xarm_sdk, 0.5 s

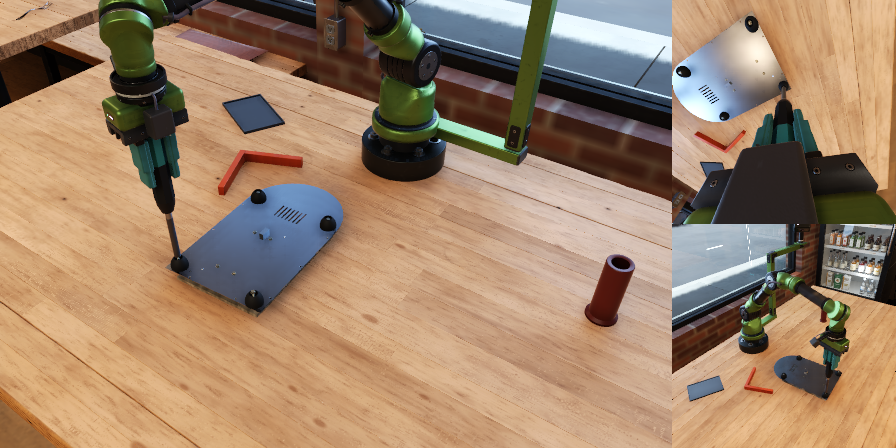R 511 -110 209, 0 0 -100, 98 -22 0, 28. Camera 968 527 720, -63 -45 -63, -58 81 0
arm.set_servo_cartesian([511.2, -110.4, 209.4, -179.8, -0.1, 77.3])
arm.set_gripper_position(249)

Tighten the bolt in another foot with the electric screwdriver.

arm.set_servo_cartesian([516.0, -107.6, 210.6, -179.9, 0.0, 77.3])
arm.set_gripper_position(3)
